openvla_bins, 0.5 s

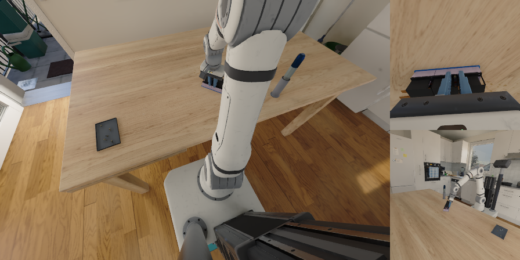R 94 -246 714, 10 35 93, -88 -40 24, 17. Base. Camera 1294, 0 -51 -86

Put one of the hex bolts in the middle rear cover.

129 128 130 128 127 126 39 128 128 128
